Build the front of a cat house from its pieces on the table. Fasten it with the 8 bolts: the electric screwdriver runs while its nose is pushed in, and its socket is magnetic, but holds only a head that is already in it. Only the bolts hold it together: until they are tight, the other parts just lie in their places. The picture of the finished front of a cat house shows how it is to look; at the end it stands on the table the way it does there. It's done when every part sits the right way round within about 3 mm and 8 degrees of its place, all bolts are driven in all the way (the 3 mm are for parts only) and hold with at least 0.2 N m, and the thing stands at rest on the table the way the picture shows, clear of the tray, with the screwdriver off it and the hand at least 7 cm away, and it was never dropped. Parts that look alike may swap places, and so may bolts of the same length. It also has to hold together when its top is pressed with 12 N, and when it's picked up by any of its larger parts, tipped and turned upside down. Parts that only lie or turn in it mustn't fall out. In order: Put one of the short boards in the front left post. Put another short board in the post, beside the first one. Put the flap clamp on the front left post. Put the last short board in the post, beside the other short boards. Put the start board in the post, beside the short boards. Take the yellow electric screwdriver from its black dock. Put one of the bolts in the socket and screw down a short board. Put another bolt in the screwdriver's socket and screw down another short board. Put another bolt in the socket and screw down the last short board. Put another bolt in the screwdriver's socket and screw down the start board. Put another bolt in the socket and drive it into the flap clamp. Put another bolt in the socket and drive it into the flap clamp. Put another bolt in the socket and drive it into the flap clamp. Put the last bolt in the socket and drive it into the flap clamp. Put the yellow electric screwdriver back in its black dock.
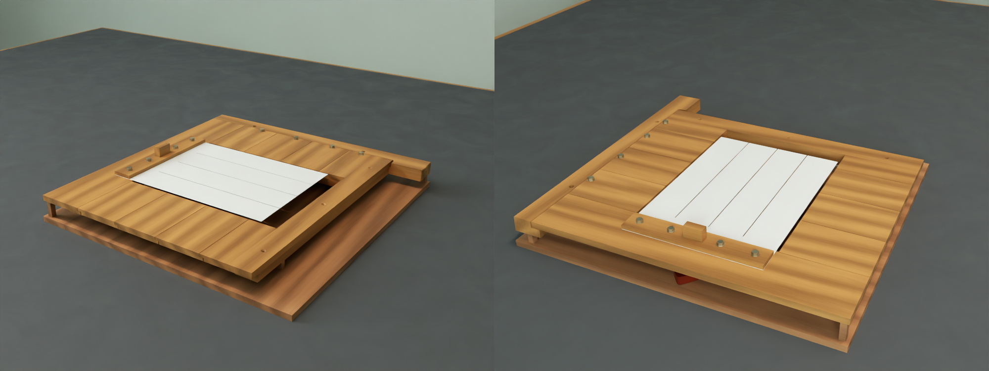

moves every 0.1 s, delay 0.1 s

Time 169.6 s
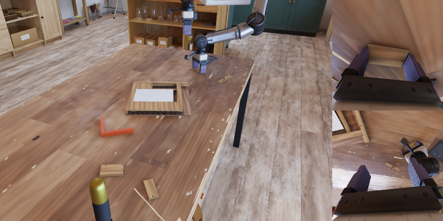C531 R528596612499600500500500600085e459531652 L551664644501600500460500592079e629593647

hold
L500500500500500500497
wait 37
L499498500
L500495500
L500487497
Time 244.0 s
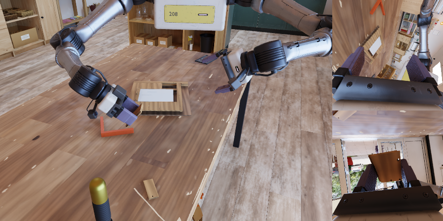C531 R479609430583556496505500600054e404582506 L530584442417539539465408517094e635567471

R521453510498504471500 L454491486507481524500e478538504
R521453508498504472500 L456492488505484520500
R520456507497504474500 L460493492503488515500
R516466505497503480500 L465496497501493509500
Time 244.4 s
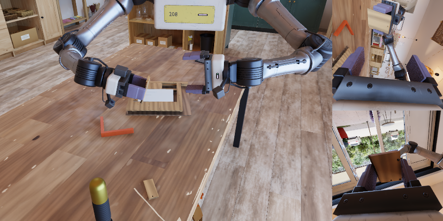C531 R488589435598518490511500599054e406590512 L511580436402506518494400501094e623582472

R510477503499502486500 L470499501500496504500e479507494
R505487501500501492500 L477499503
L485499503
L493500502
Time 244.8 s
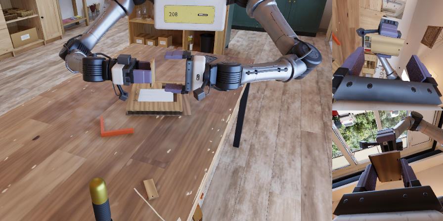C531 R491580436599501487513499599054e408593513 L499579436401500513500400500094e616584469

hold
hold
hold
hold
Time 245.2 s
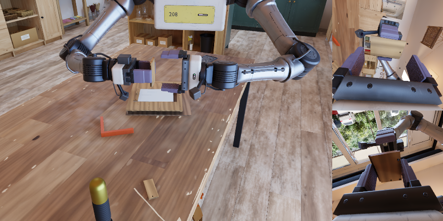C531 R491580436599500487513499599054e408593513 L498579437401500513500400500094e615584469

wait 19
L499500500
L495501500
L491502499500501500500
L488502499
